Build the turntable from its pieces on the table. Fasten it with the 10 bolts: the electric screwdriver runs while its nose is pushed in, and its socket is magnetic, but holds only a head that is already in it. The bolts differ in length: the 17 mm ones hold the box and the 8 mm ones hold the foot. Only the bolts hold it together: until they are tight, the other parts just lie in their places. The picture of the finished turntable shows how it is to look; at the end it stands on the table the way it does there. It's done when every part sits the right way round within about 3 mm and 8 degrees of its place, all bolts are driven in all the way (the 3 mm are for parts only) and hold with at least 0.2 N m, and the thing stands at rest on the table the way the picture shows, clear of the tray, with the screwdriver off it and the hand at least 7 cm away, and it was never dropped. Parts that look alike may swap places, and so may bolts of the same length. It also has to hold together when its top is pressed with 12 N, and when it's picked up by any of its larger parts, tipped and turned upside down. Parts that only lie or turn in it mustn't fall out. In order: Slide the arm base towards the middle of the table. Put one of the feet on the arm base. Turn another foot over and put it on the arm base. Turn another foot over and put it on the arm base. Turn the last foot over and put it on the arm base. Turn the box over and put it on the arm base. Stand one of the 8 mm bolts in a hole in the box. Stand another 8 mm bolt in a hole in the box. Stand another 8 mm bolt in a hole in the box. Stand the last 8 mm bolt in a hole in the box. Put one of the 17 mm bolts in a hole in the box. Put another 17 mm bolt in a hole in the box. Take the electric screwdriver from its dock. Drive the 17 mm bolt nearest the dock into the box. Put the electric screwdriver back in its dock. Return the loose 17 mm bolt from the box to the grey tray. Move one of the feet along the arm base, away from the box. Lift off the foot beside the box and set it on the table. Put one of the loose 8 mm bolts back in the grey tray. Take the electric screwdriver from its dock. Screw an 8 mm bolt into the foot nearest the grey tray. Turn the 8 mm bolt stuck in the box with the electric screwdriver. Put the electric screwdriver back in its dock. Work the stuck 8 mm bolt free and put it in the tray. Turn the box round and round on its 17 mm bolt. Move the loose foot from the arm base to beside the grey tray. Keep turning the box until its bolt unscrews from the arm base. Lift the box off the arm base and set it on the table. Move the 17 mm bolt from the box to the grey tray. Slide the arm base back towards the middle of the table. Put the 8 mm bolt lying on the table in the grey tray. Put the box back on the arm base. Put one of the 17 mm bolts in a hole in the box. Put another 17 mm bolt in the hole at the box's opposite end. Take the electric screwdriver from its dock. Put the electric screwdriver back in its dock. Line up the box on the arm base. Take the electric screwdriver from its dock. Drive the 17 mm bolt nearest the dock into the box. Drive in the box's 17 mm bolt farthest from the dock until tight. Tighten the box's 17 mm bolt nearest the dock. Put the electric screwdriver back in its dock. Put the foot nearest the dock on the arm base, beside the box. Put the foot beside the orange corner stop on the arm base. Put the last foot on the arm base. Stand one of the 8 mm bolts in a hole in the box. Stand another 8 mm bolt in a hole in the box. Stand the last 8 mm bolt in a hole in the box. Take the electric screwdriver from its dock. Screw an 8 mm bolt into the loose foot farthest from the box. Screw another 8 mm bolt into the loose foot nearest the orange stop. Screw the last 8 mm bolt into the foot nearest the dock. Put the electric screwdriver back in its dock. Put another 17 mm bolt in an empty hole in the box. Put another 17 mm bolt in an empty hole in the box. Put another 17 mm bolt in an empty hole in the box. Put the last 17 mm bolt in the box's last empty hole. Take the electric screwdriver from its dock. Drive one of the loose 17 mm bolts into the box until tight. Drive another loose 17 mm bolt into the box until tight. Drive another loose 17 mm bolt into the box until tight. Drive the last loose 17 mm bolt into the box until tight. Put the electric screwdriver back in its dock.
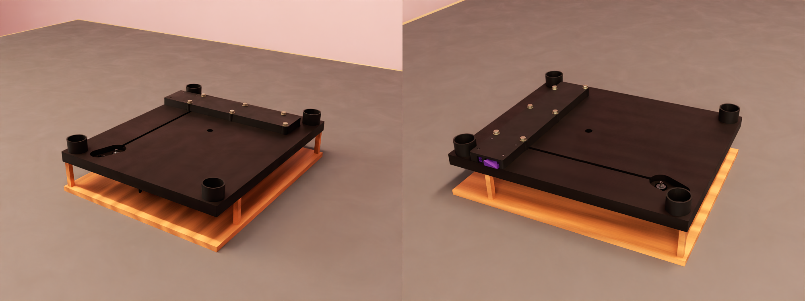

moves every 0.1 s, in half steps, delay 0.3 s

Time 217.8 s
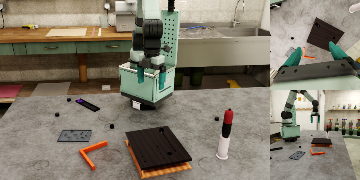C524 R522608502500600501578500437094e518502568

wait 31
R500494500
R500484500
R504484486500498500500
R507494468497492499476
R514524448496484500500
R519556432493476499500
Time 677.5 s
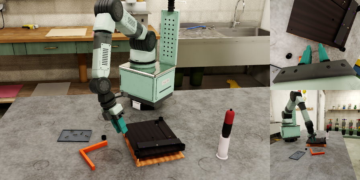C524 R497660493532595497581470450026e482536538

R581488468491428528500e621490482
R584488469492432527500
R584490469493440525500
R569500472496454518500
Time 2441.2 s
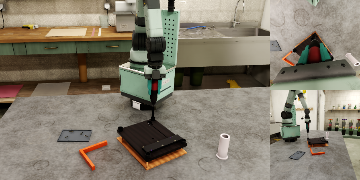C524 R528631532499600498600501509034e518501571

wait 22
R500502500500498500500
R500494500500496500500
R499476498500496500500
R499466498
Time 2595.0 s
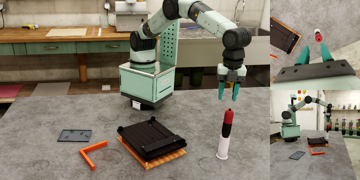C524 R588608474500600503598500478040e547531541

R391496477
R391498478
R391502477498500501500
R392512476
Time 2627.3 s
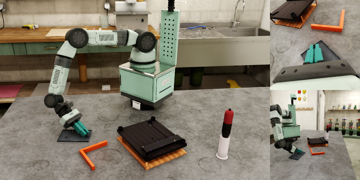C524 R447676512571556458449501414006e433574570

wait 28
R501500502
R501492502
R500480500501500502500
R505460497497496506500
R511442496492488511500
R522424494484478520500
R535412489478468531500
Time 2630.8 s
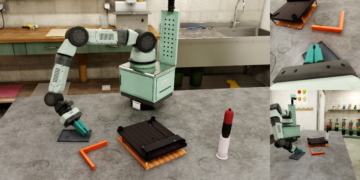C524 R448671512570558458450498413006e433569570

R552416482472460536500
R567430476470454540500
R578448475466450542500
R581464473466450542500
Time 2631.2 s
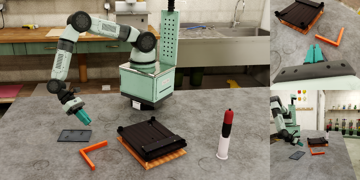C524 R456654509565567464475474407006e439550571

R581478473466448542500
R582482470466446542500
R577490473468446541500
R578494472468444541500
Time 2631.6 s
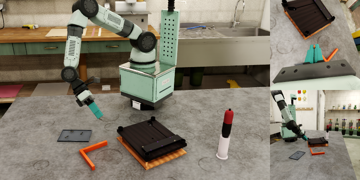C524 R471648504557576468514453413006e448536569

R578498475469444538500
R579498474469444538500
R577500473469444538500
R578500472470444540500
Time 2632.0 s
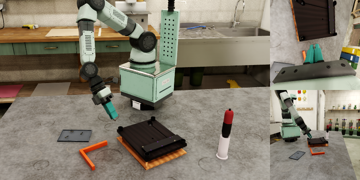C524 R487646499546584470559446440006e456531564

R580502471471442539500
R584502469471442539500
R590506468473444538500
R593514466473446538500
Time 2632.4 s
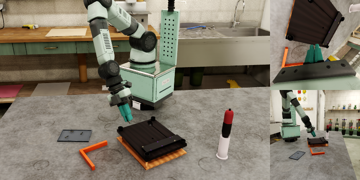C524 R503646493534588468589459482006e467527555

R585528468476452532500
R574538472481458527500
R551544480486470520500
R529542491491484512500
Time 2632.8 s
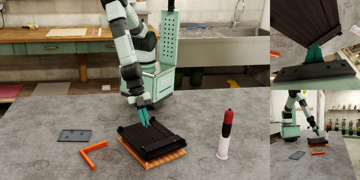C524 R522650486525589462596484524006e487526543

R510528497496494505500
hold
hold
hold
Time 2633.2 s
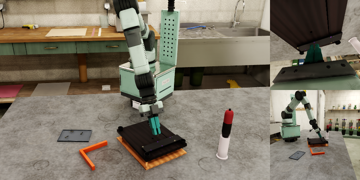C524 R529658484522589459592495539006e497532536

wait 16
R500508500502498499500
R499516498501496497500
R499518498
R500516500501498497500
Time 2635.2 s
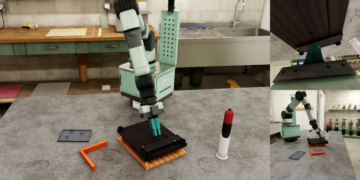C524 R529658484522589460592495540006e496532535

R503512501
R500508500
hold
hold
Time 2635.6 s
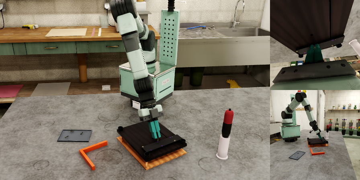C524 R529662484525589461591493541006e493536534

R500500500
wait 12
R500502500
R500504500
R500504500
hold
R500504500
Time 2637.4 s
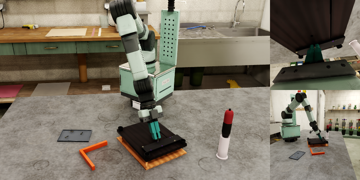C524 R529662484525589461591493541006e493536533

hold
hold
hold
hold
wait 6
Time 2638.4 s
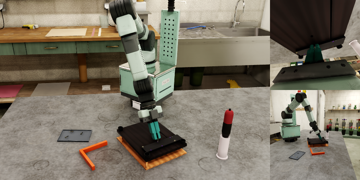C524 R529663484525589461591493541006e493536533

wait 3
R502498499
R502496499
R500494500497500499500
R500496500495500498500
R498500501495500498500
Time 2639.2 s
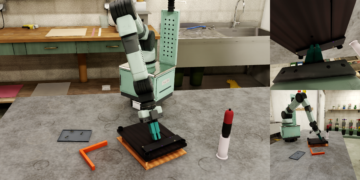C524 R529662484524589461591493541006e493536533

R498504501
hold
R500504500
hold
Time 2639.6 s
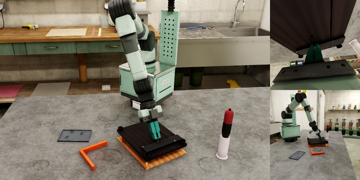C524 R529662484525587458591494541006e491537534

R500502500
hold
hold
hold
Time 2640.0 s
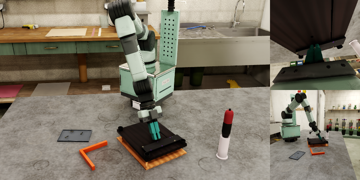C524 R529663484525587458591494541006e491537533

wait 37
R500502500
R500504500
R500506500
R500506500
R500506500
R500504500
R500504500
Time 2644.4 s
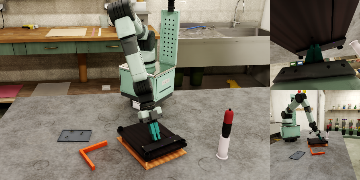C524 R529664484525587458591493541006e491538533

hold
R500500500500500500514
R500500500500500500505
hold
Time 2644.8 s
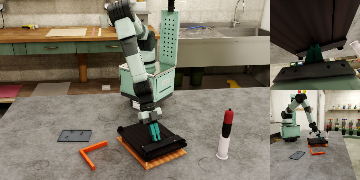C524 R529665484525587458591494541006e491539532

hold
hold
hold
R500498500
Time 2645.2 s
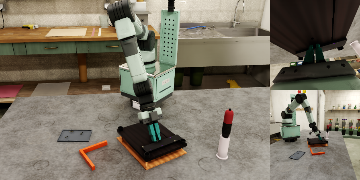C524 R529665484525587458591494541011e491539532

R500496500
R500490500
R500484500
R500480500
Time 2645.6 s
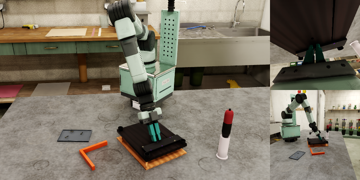C524 R529664484525587458591494541011e491538533

R500478500
R495474503503502501500
R480468509510502501500
R458474519519502501521
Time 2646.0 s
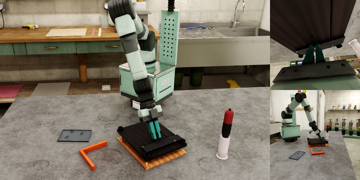C524 R529661484525587458591494541011e492535534

R429490529534506504500
R407506539547508506500
R400514543558510509500
R397514544565512509500
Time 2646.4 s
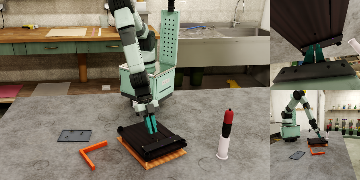C524 R520656487523592470592490538011e490529539

R403512541568514510500
R397514542571516513500
R399514541571516515500
R400514538566514516500
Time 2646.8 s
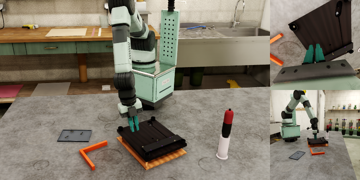C524 R500658496517598510595481523025e491533536

R397516537563514515500
R397518537559514515500
R398520539550514515500
R396522540545514514500
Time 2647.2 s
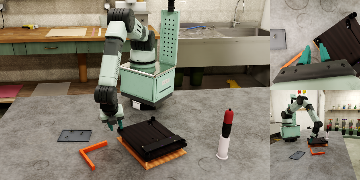C524 R477661505511582556599485503032e489551527

R398522539535514510500
R400524538528512509500
R406524537520508507500
R418526534515506506500
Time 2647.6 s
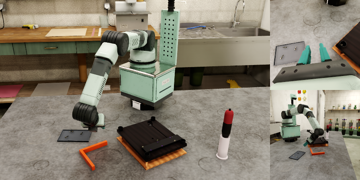C524 R458664511511565575599493491032e481574523

R442528523507504505500
R467530514504502503500
R487520505
hold
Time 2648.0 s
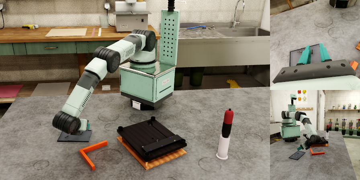C524 R441670518513557581599499485032e472591527

hold
hold
hold
hold
hold
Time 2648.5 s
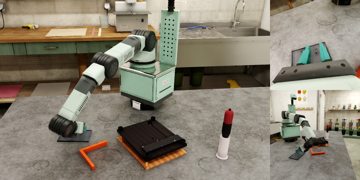C524 R440672518513557581599499485032e471595528

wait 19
R500506500500502500482
R502516499500506500500
R503522501
R503520501
R500516500
R500510500
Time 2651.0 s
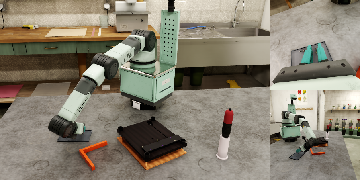C524 R440674518515557581598499482014e471599529

R500506500
hold
R500504500500502500486
hold
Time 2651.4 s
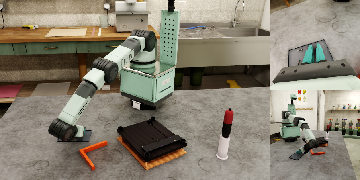C524 R440676518515557581598499482014e471602530

hold
hold
hold
hold
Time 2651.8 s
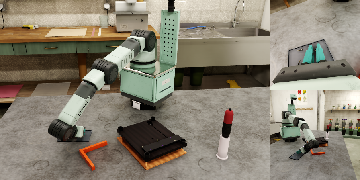C524 R440676518516556581598500481007e470603530

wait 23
R501502502
R501492502
R501480502498498501500
R505462497497498502500
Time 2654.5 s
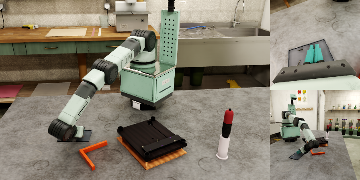C524 R440676518516556581598500481006e471602530

R510446494492496502500
R523432492489492504500
R534424490482488505500
R549422489476486507500e557348495
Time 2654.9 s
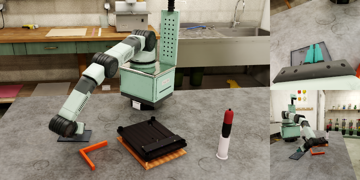C524 R441670518514559580599500483006e472589527

R561428486472484507500
R577440482469482506500
R587458479468482504500
R594470475465482503500
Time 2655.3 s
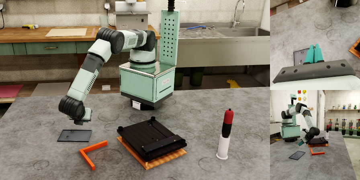C524 R453653516502573568600503494006e483558526

R600476474460480502500
R600482474457478501500
R598488475458476498500
R601494475458476494500
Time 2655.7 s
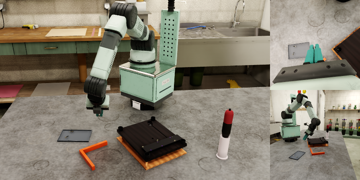C524 R470647511492587549600506506006e497536533

R602496477456476491500
R602498477456478488500
R600500474458478487500
R599502472459478484500
